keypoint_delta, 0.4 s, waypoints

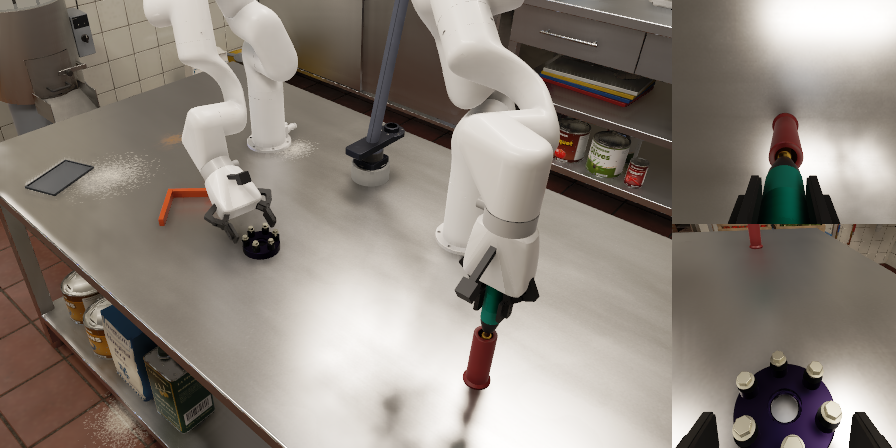R -183 825 1116, 53 51 -68, -79 1 -61, 89. L 249 670 716, 0 100 -1, -73 0 68, 32. Camera 861, 0 59 81, 100 0 0

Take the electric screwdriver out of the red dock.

R512512486499500500499500500 L500439499525500479477501523
